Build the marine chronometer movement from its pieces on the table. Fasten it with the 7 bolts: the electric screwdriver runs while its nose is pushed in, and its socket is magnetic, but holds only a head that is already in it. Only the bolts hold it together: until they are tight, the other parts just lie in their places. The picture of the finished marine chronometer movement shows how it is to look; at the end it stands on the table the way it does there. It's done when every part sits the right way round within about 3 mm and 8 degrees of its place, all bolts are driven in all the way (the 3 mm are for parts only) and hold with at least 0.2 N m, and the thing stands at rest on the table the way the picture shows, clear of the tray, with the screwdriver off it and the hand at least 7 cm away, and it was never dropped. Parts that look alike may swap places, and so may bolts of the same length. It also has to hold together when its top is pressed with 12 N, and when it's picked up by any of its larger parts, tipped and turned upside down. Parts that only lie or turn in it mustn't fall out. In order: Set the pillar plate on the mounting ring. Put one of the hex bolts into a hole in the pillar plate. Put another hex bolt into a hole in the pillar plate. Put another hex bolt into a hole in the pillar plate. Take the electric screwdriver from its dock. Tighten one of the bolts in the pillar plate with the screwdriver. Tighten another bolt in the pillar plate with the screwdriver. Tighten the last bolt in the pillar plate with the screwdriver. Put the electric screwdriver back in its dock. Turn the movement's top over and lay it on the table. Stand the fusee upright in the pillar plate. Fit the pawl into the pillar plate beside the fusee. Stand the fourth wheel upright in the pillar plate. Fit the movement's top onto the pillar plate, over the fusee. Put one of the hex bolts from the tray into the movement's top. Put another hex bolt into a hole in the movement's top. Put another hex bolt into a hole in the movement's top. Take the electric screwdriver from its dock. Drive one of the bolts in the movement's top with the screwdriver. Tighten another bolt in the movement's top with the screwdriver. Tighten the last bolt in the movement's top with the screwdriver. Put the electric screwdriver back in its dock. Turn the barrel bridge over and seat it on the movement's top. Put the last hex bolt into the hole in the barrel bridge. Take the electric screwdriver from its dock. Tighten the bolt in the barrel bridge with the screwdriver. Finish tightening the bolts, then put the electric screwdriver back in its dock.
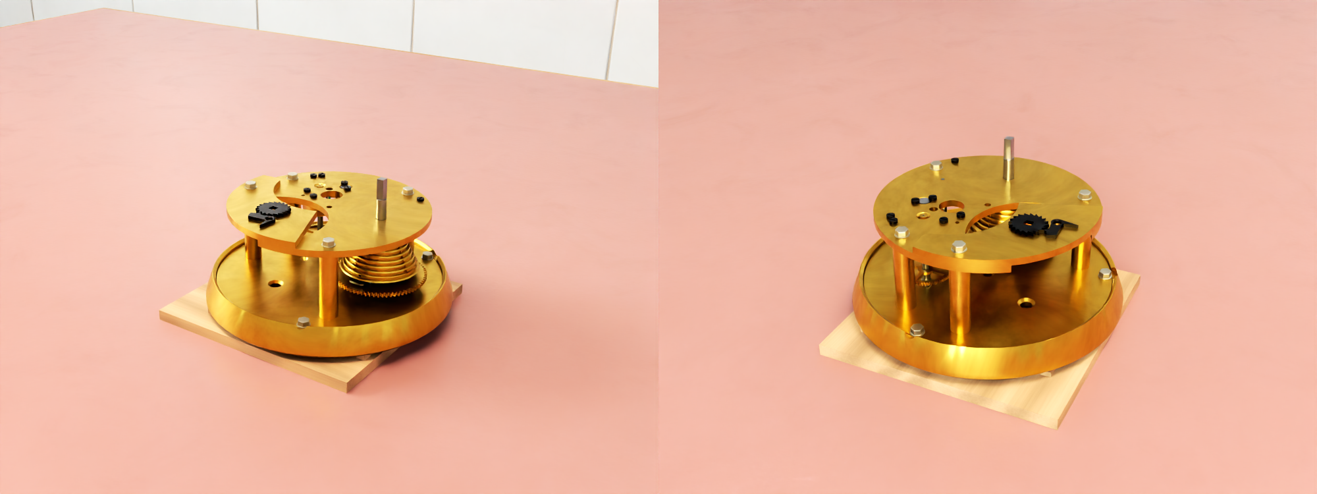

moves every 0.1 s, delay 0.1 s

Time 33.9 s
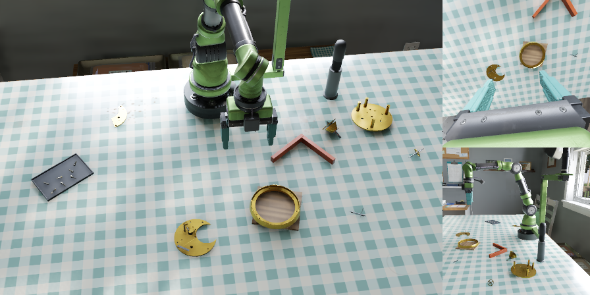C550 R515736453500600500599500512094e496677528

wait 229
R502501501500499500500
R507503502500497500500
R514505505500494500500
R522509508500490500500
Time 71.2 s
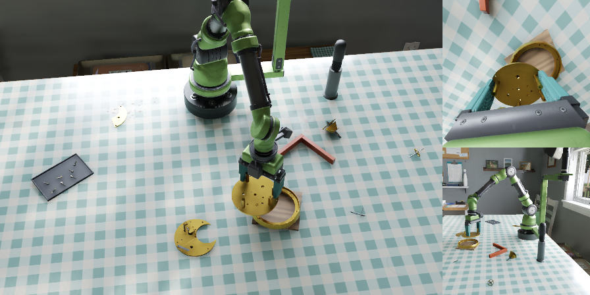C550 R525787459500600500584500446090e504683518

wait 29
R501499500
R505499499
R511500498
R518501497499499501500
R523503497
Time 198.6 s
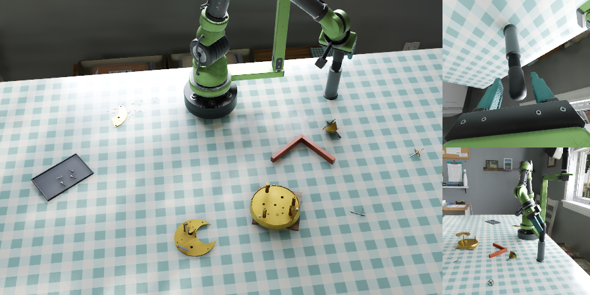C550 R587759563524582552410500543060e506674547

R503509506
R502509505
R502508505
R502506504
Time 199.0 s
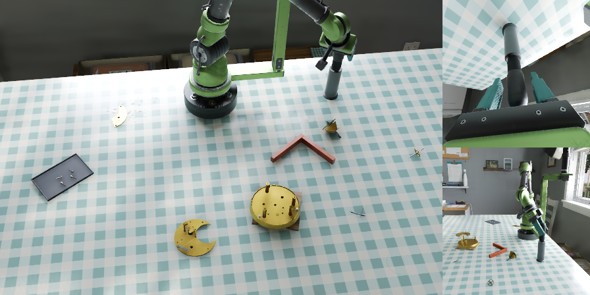C550 R588763565524582552410500543060e508675545

R501504502
R501503502
hold
hold
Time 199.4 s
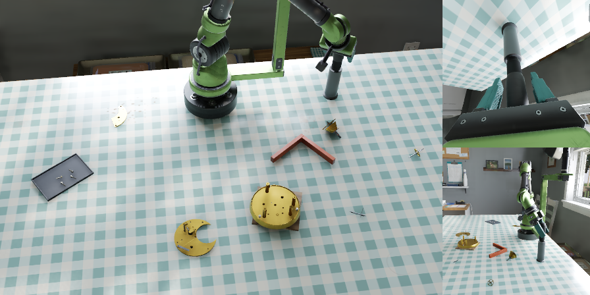C550 R588765567524582552410500543060e510675545

R500500499500500500460
R500500499500500500460
R500500500500500500460
R500500500500500500460
R500500500500500500461
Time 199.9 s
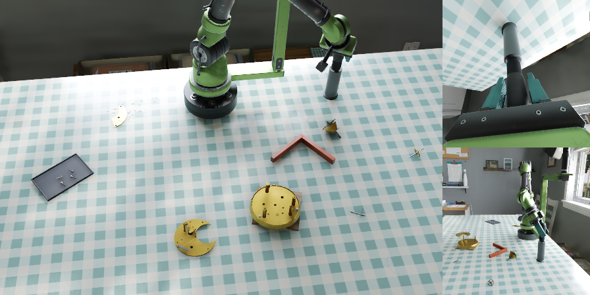C550 R588765567524582552410500543039e510675545

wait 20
R500499500
R500495500
R500490499
R500481499
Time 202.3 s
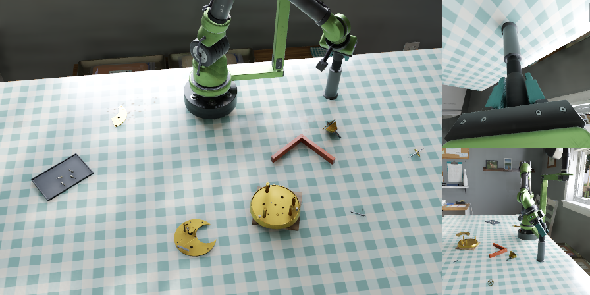C550 R588763567524582552410500543039e509675545

R500473499
R500466500
R500462500
R500461500
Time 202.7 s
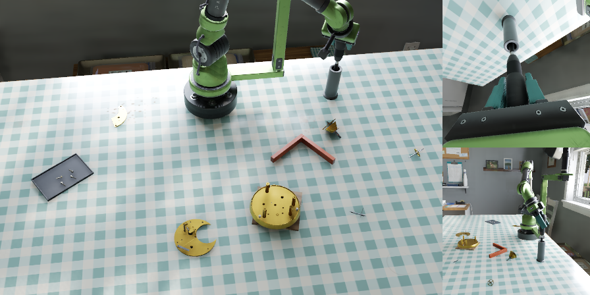C550 R588752566524582552410500543039e505674548

R499463499500501501500
R500468494500503502500
R500475488499505503500
R500485480498509505500
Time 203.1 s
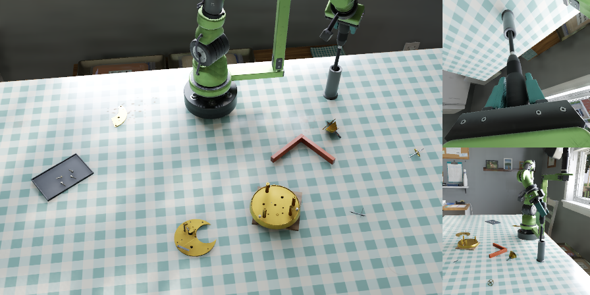C550 R588737565524583550411498546039e500673552

R500494472497512506500
R498500466497515507500
R497502463496516507500
R496504461496517507500
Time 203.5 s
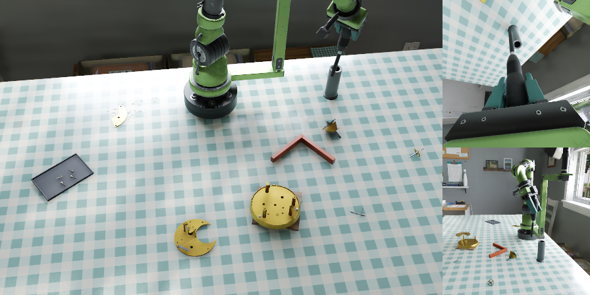C550 R588735552525587542422493562039e500673551

R496505462496517507500
R494504461496517506500
R493504461496517506500
R492505460496518505500
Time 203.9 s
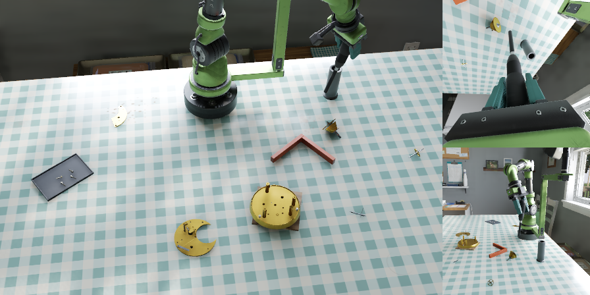C550 R585737535525592530442490581039e500673549

R491505460496518504500
R489504460496518504500
R488503461496518504500
R487503461496518503500
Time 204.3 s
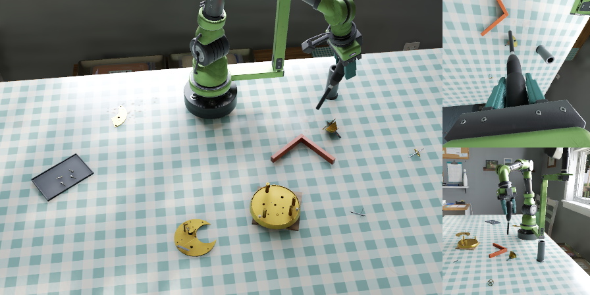C550 R581739517525595517467492594039e500673547

R487503461496518502500
R486503462496518501500
R484502462496518501500
R482502462496519501500
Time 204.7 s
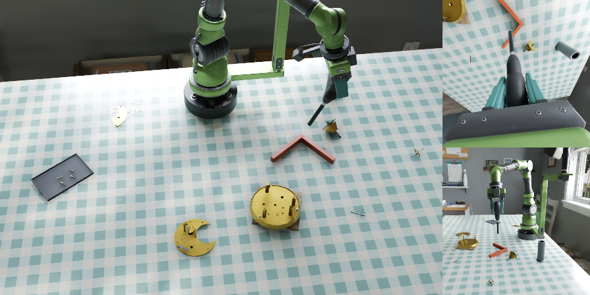C550 R575741500526596505493497600039e500673546

R482503462496519500500
R481503463496518499500
R479502464496518499500
R477502464496518499500
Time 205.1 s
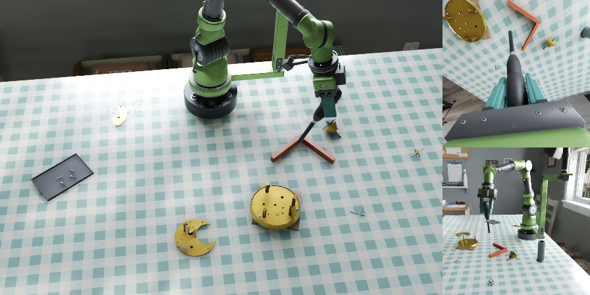C550 R567742484526596492522503598039e499673544

R477502465496518498500
R475502466496518497500
R474502467496518496500
R473502466496518496500
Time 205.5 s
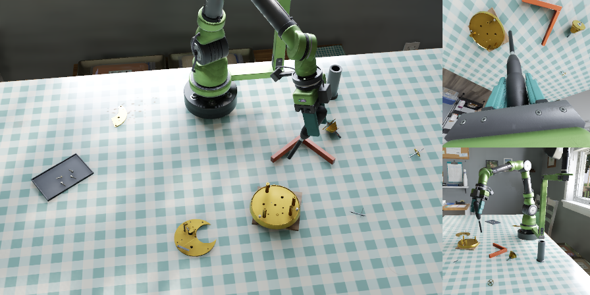C550 R555744467526594477551507586039e498673543

R472502466496518495500
R471502468496517495500
R470501470496517495500
R470501470496517494500
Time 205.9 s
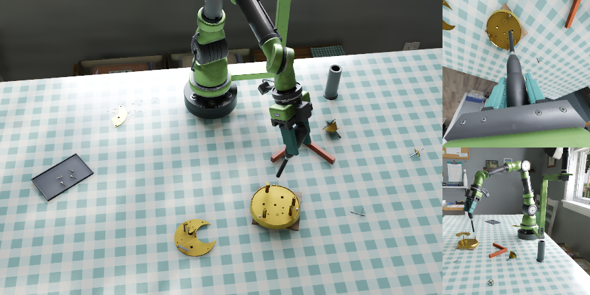C550 R545745454525591467570507572039e497674541

R470502470496517493500
R469503472496517493500
R470505475497515493500e501501494
R475509481497512493500
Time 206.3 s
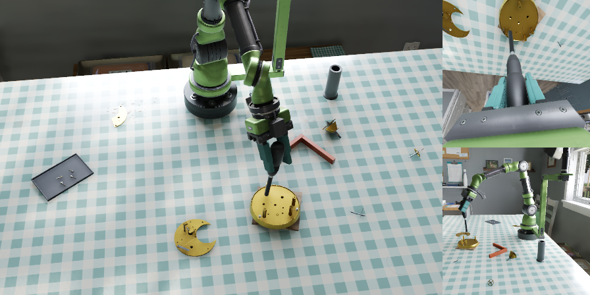C550 R530746440525585454587501549039e496674538

R482512486497510495500
R489515492498507497500
R496516497
R499513500
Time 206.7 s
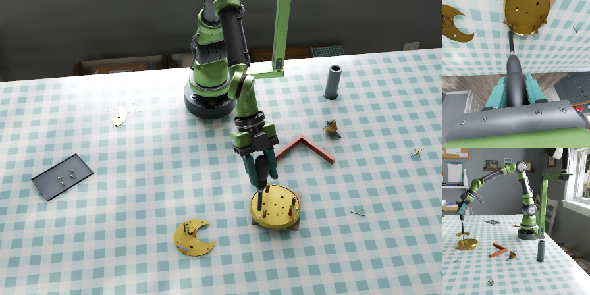C550 R524753436525583449592497540039e497675535

R500510502500500500500
hold
hold
R500499500
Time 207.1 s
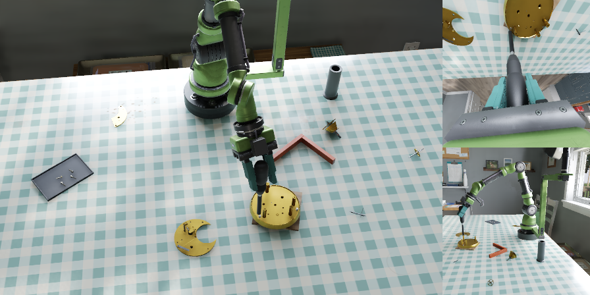C550 R524756436525583449592497540039e497675535

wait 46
R500500500
R501501501
R501502501
R501504501
R501506501
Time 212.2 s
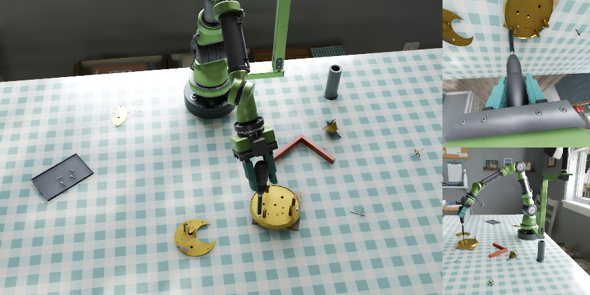C550 R525756436525583449592497540039e497675534

R501506502
R501505502
R501504500
R500503500
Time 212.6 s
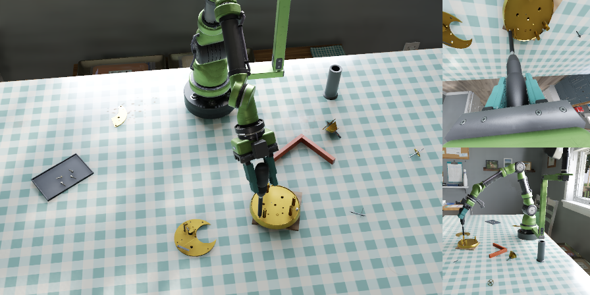C550 R525759437525583449592497540039e497675534

R500502500
R500503501
R500504501
R500505500
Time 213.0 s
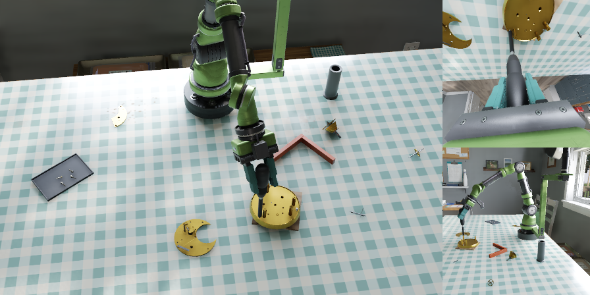C550 R525760437525582449592497540039e497676533

hold
hold
R500504501
hold
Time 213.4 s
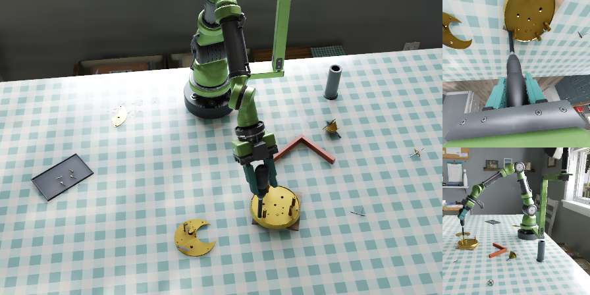C550 R525760437524582449592498540039e497676533

hold
hold
hold
hold
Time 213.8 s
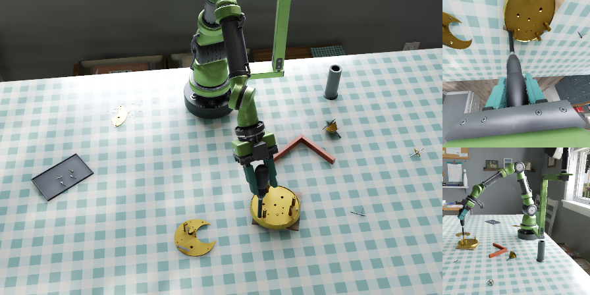C550 R525760437524582449592498540039e497676533

hold
hold
hold
hold
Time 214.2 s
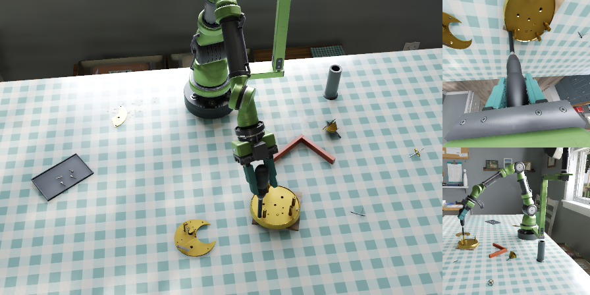C550 R525760437524582449592498540039e497676533

hold
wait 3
R500503501
hold
R500504500
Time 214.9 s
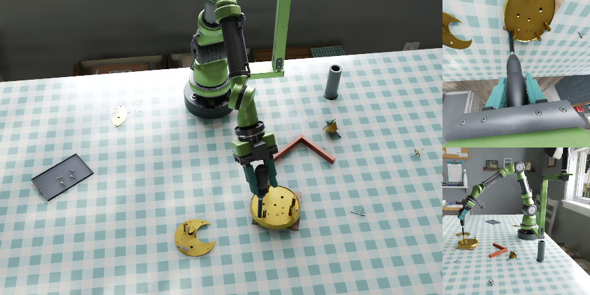C550 R525760437525582449592497540039e497676533

hold
hold
R500504501
hold
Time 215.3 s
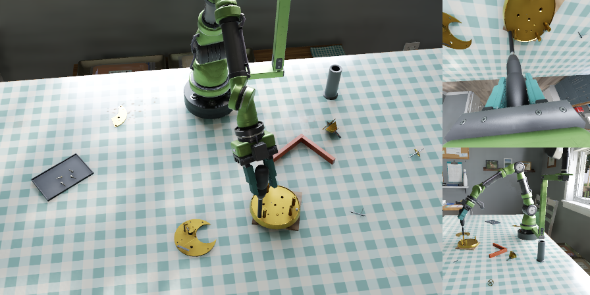C550 R525760437525582449592497540039e497676533

R500504501
hold
hold
R500505500
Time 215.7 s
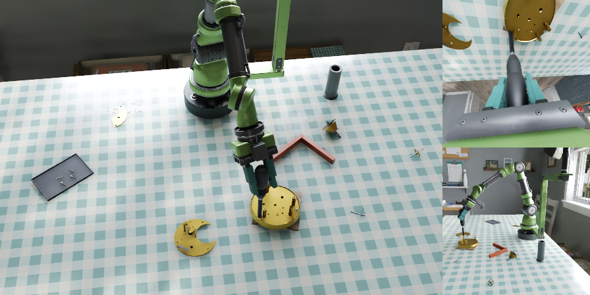C550 R525761437525582449592497540039e497676533

hold
hold
hold
hold
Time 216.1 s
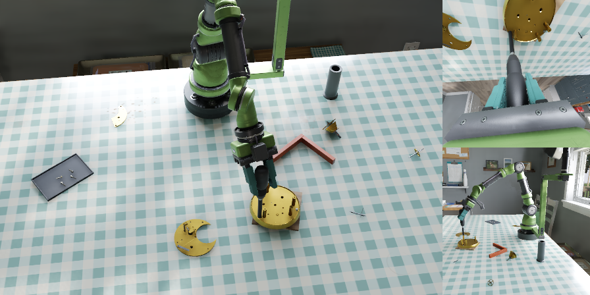C550 R525761437525582449592497540039e497676533

hold
hold
hold
hold
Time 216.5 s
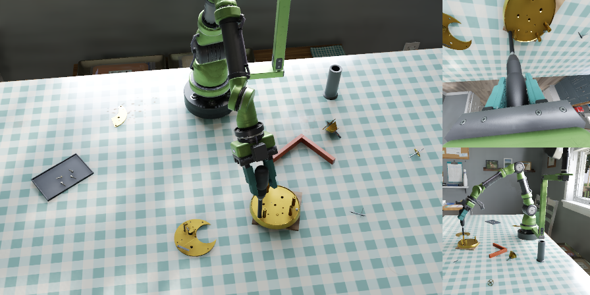C550 R525761437525582449592497540039e497676533

hold
hold
hold
hold
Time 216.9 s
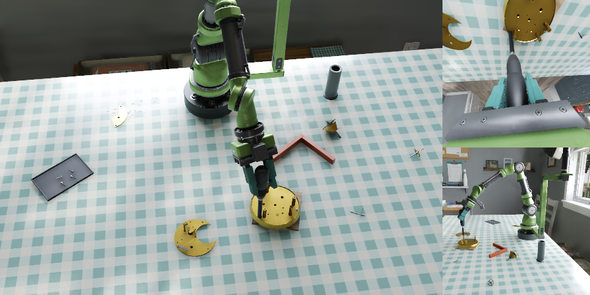C550 R525761437525582449592497540039e497676533

hold
hold
hold
hold
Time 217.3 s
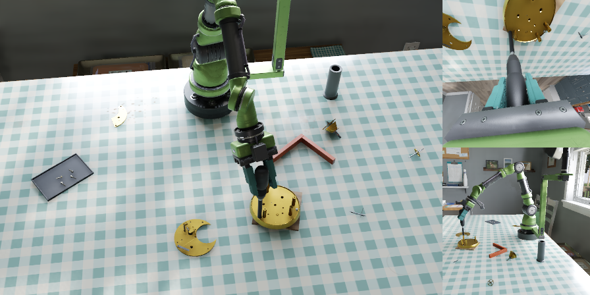C550 R525761437525582449592497540039e497676533

R500502501
R500500501
R500500501
hold
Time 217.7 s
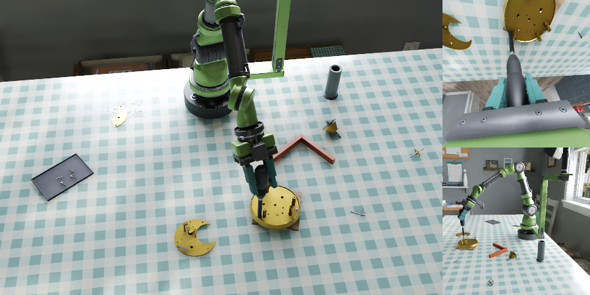C550 R525761437525582449592497540039e497676533

R500500501
hold
hold
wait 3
R500500500
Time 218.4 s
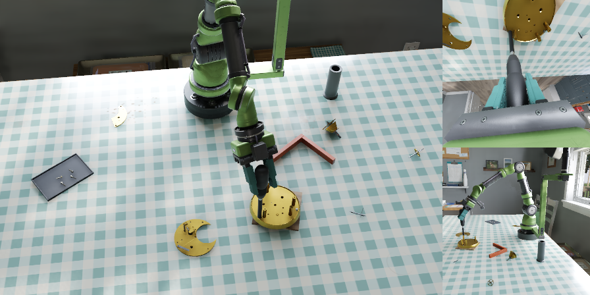C550 R525761437525582449592497540039e497676533

R500501500
hold
R500502500
R500504500
R500505500
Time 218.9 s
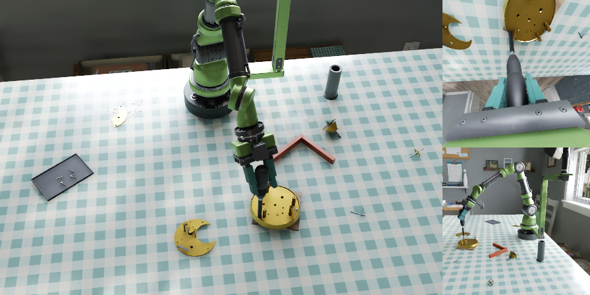C550 R525761437525582449592497540039e497676533

R501505500
hold
R500504501
hold
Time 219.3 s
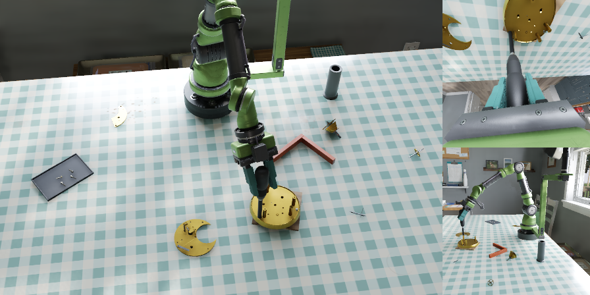C550 R525761437525583449592497540039e497676532

hold
R501504500
hold
hold
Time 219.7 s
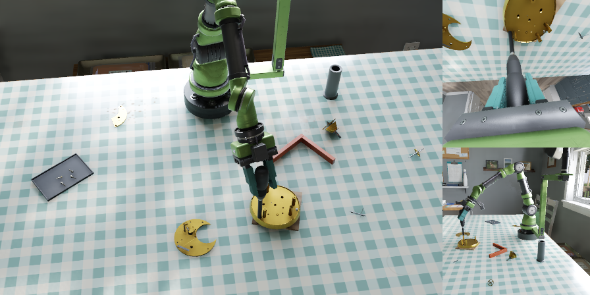C550 R525762437525582449592497540039e497676532

R500504501
hold
hold
hold
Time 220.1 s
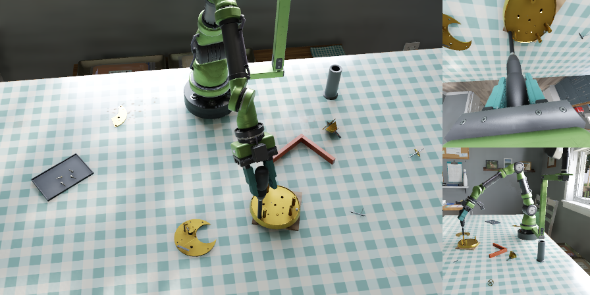C550 R525762437525582449592497540039e497676532

hold
hold
hold
R500504500
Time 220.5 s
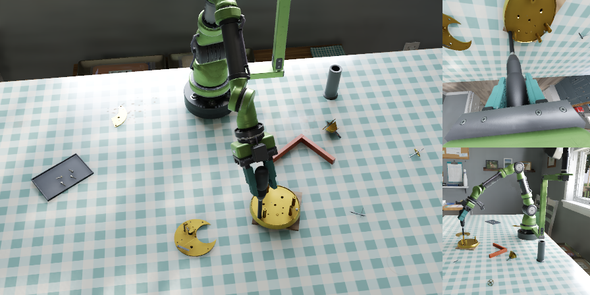C550 R525762437525582449592497540039e497676532

hold
R500504500
R500504500
hold
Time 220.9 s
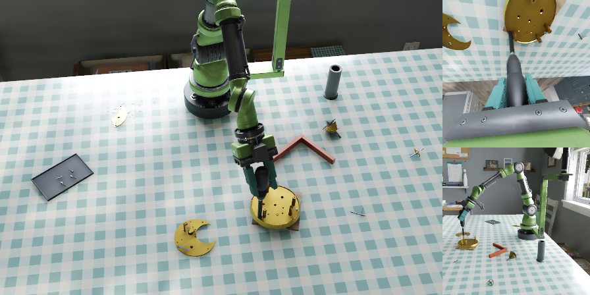C550 R525762437525582449591497541039e497676532

hold
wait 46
R500503501
R500502501
R500499500
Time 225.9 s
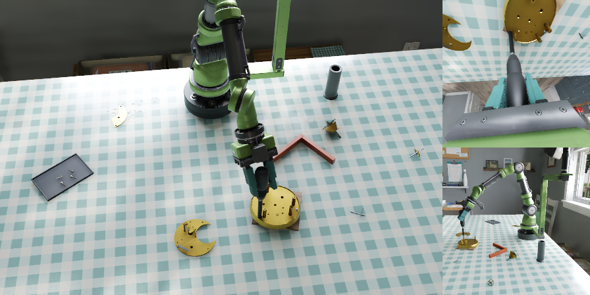C550 R525762437525582449592497540039e497676532

R500496500
R500490500
R500482500
R499478499
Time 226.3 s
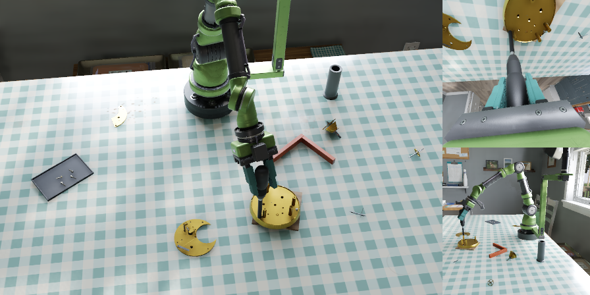C550 R525760437525582449592497540039e497676533

R499479499
R500482499
R500487500
R504492500
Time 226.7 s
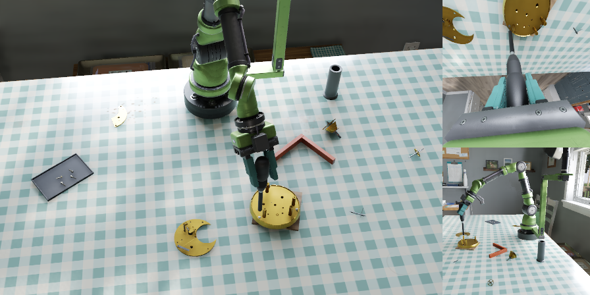C550 R525751436525583449592497540039e496675537

R510496501
R521497503500500501500
R531496504500500502500
R540496507500500503500
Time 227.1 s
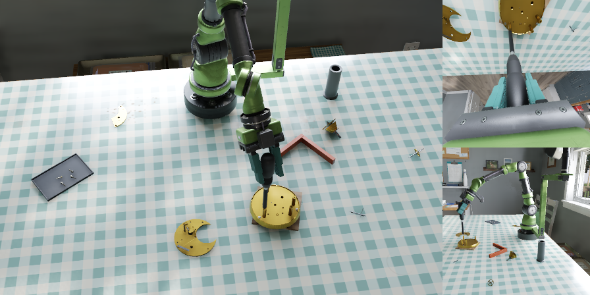C550 R530749437524583449592498540039e497675537

R544496509499500503500
R541500509499500502500
R532507507500500501500
R520512505
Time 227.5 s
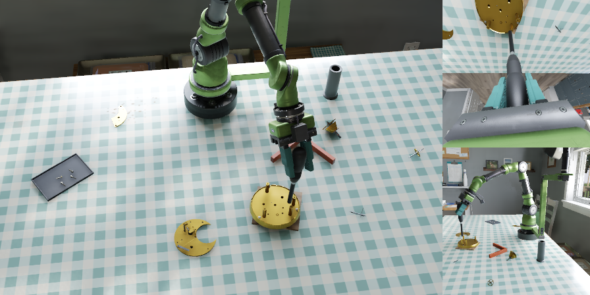C550 R549749441520583449592502540039e505676536

R510515504
R503513502
R500510501
R499505501500500501500
